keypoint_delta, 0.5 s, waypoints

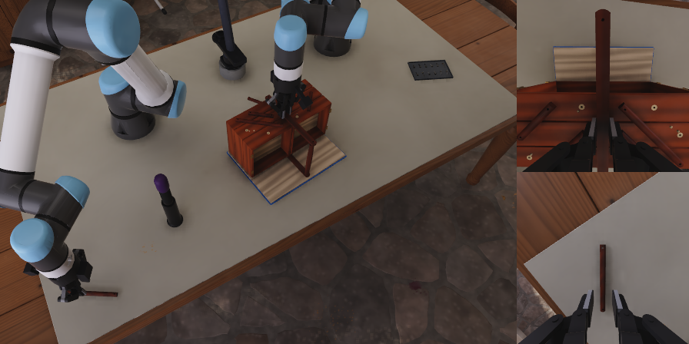R -447 1038 344, 0 100 0, 4 0 100, 26. L 80 920 828, 1 100 0, -81 1 -59, 15. Camera 1119, 0 83 55, 100 0 0

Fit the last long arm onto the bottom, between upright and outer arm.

R500531500500501495500500504 L501506500512500509488500491
